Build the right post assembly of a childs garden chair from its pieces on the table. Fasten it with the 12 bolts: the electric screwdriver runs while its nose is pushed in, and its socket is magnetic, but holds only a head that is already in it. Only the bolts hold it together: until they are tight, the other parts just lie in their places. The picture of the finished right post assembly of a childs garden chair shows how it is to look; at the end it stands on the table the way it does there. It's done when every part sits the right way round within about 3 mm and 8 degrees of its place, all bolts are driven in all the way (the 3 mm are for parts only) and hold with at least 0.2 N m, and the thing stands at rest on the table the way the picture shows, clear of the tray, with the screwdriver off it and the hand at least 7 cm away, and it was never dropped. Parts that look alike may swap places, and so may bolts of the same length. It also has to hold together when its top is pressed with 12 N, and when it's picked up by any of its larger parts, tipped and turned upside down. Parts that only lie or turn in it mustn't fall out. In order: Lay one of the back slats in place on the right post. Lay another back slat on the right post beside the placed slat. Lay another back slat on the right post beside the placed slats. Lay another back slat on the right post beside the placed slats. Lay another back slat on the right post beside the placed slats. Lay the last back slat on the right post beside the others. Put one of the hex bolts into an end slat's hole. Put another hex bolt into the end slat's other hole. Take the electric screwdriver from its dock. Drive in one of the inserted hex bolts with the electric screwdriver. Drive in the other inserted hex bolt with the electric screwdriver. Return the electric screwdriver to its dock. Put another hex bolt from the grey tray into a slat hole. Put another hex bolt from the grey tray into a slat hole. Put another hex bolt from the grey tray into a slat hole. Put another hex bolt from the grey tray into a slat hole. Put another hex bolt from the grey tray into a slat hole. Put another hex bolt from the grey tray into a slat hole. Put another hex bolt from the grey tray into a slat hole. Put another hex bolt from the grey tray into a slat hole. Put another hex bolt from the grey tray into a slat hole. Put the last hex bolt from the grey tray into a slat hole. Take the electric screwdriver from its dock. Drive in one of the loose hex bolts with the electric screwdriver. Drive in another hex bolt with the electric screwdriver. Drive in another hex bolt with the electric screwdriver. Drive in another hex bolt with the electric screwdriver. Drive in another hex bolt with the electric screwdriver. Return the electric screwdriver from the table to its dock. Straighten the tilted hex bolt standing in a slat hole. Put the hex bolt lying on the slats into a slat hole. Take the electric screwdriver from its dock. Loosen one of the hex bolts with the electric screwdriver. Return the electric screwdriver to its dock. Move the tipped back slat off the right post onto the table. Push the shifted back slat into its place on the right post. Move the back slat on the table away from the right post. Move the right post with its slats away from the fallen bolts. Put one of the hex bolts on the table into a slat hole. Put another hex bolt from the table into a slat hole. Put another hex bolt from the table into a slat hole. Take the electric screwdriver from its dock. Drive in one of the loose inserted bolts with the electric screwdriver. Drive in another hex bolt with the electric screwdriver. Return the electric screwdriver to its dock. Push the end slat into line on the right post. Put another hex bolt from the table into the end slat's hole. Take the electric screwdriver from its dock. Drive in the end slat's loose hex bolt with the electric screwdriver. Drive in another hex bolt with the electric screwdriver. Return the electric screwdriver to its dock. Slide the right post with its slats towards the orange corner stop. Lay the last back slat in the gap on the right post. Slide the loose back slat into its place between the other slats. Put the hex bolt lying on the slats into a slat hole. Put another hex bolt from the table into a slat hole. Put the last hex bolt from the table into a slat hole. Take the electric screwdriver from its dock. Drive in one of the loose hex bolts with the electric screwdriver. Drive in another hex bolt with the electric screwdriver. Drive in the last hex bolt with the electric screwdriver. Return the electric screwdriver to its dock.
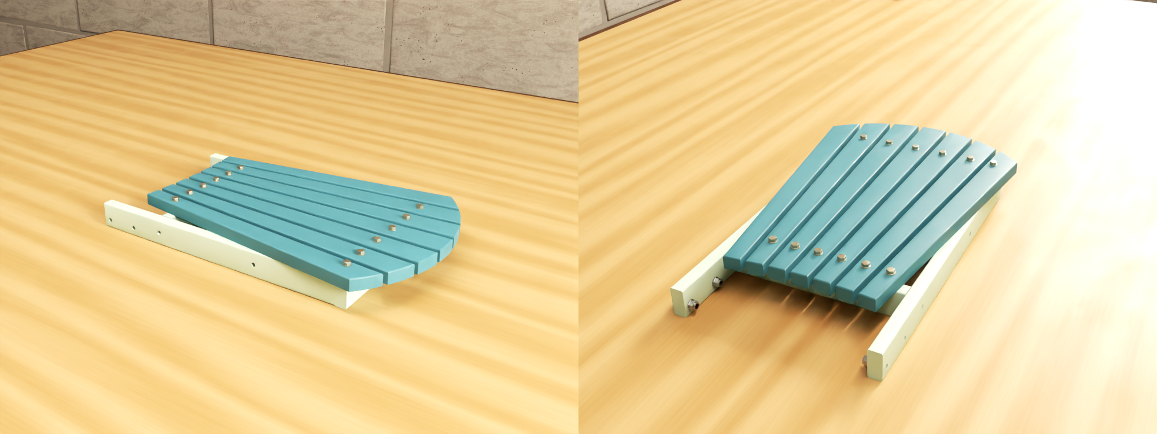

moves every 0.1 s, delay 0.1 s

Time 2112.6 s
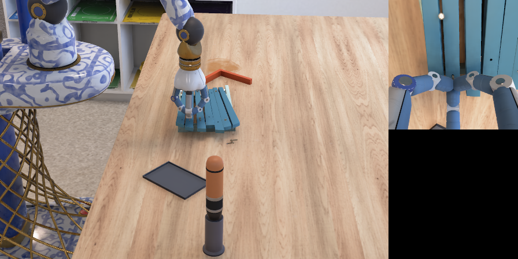C529 R497714657499600501584501446000t500492632i507504633m493504633e452587679

R500501500
R500501500m507495494
hold
hold
hold
